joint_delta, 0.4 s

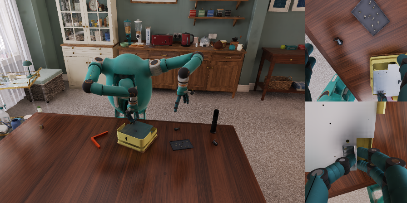R joints 88 14 -81 96 -97 85 28, 303 97 108, -5 -3 -100, -32 -95 5, 0, tips 0 -7 146, 12 8 146, -12 7 147. L joints 77 109 -69 117 -74 83 -4, 332 441 271, 0 0 -100, 87 -50 0, 126, tips 0 75 145, 12 -74 147, -12 -74 147. Torso joints 487. Base. Camera 1554 379 922, -88 -10 -46, -11 99 1

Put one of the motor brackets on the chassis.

R499500499499500499499503t500497500i500503500m500503500 B500500500
